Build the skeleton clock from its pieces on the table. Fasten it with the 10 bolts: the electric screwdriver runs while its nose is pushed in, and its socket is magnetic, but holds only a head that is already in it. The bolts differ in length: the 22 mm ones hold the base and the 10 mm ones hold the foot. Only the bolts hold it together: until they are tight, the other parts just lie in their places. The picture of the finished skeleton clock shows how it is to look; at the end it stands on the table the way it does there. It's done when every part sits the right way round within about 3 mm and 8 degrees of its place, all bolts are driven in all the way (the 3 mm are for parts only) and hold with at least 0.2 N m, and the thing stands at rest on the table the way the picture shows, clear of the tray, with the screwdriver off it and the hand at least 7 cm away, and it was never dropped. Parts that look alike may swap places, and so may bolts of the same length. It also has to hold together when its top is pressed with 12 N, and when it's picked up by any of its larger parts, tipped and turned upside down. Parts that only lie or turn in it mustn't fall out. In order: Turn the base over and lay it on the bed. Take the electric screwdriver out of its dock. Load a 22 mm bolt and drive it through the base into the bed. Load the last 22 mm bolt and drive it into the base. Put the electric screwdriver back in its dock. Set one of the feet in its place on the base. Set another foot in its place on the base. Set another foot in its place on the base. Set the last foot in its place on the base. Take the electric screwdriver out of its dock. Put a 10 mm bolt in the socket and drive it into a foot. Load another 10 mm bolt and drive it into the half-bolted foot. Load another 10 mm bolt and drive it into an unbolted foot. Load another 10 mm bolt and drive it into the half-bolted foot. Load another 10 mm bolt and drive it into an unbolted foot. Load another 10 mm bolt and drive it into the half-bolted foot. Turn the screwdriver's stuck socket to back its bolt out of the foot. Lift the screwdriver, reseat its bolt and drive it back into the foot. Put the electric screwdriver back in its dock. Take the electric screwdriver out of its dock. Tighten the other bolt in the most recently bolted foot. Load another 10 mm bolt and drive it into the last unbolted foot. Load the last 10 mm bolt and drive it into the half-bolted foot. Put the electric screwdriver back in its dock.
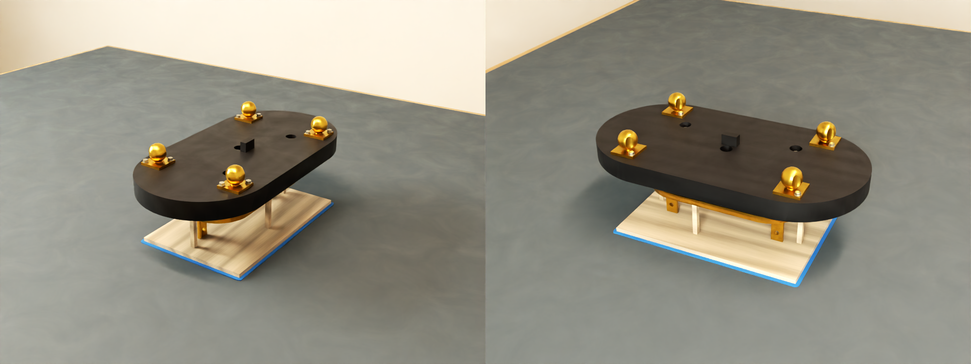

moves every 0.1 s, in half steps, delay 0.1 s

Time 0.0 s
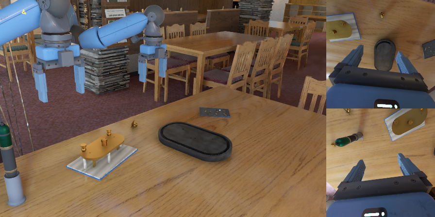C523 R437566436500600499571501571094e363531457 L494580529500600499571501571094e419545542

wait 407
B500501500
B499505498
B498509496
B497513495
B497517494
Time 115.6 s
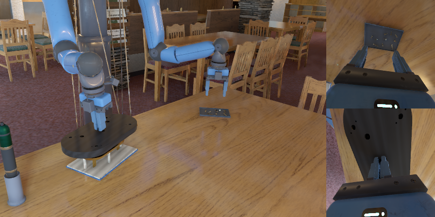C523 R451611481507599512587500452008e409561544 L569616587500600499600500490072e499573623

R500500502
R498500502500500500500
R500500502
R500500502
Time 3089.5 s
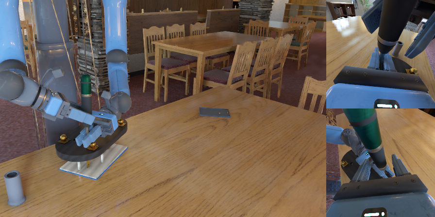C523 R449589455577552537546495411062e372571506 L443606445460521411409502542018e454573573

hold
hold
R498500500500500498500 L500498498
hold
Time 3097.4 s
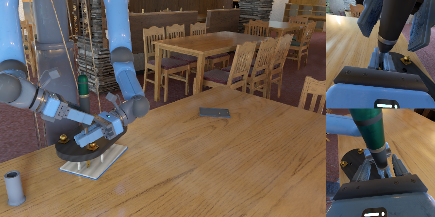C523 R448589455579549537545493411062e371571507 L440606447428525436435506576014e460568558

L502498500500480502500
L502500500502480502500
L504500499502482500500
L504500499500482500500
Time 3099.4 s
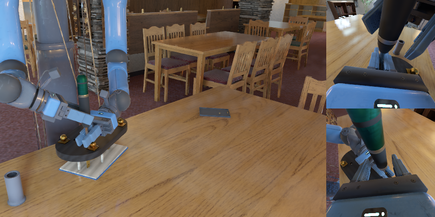C523 R448589455579549537545493411062e371571507 L443606445461524411409505541014e453573574

hold
hold
hold
hold
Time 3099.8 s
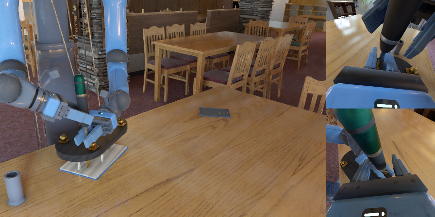C523 R448589455579549537545493411062e371571507 L443606446461524411409505541024e453573574

hold
R498498498502500498500 L500500500502506500500
R498498498 L496500503502518498500
R500498498502500498500 L492500503502528498500
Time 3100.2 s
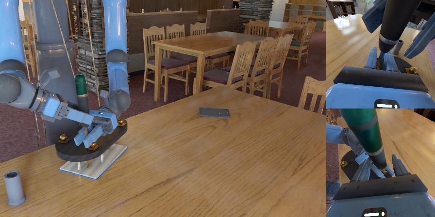C523 R448589455580548537545493411062e371571507 L443606446459525412410504543024e454573573

L491500505500532498500
R500500498502500500500 L493500505500532498500
L493502505502532498500
L493500505502532498500
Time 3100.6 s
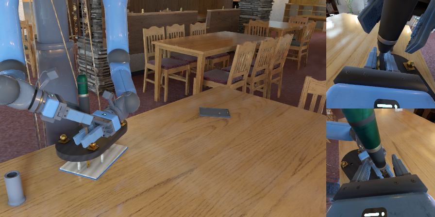C523 R448589454580547538545494411062e371571506 L441606447441526423422506562024e457571566

L495500507502532498500
L495498507502532498500
L495498507502532498500
L495500509502532498500
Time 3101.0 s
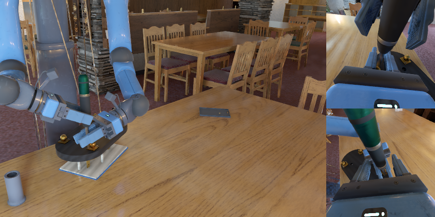C523 R447589454580547538545494411062e371571506 L440606448425528440439507579024e461567556

L497500509502532498500
L497500507502528498500
L499500504500516498500
hold
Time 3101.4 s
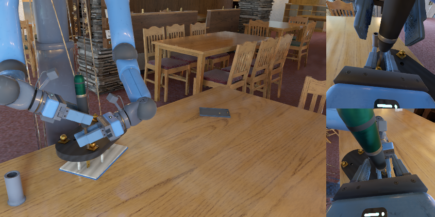C523 R448589454580547538545494411062e371571506 L439606449414529458459507591024e466561544

hold
hold
hold
hold
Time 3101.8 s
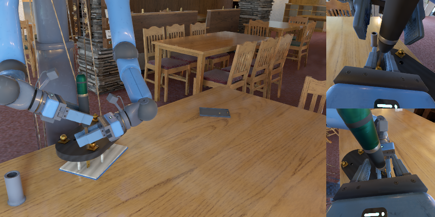C523 R447589454580547538545494411062e371571506 L439606450413529460461508592024e466560543

hold
hold
hold
hold
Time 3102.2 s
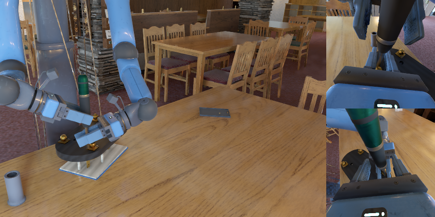C523 R447589454580547538545494411062e371571506 L439606449413529460461508592024e466560543

hold
hold
hold
hold
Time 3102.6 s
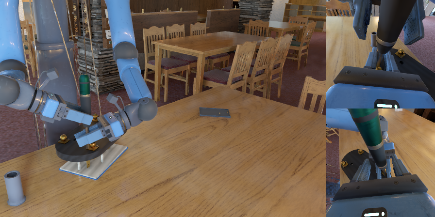C523 R447589454580547538545494411062e371571506 L439606450413529460461508592024e466560543

hold
hold
hold
hold
